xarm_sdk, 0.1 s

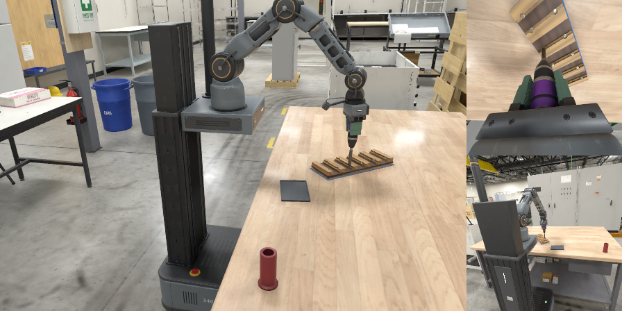R 550 -65 171, 5 2 -100, -26 97 0, 36. Base. Camera 436 -1422 616, -23 90 -38, 97 24 -3
arm.set_servo_cartesian([549.8, -65.0, 171.3, 179.9, 3.0, -165.1])
arm.set_gripper_position(324)
base.move(0.0, 0.0, 0.0)

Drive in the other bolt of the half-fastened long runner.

arm.set_servo_cartesian([550.6, -64.4, 168.4, 179.8, 3.2, -165.1])
arm.set_gripper_position(228)
base.move(0.1, 0.0, 0.0)
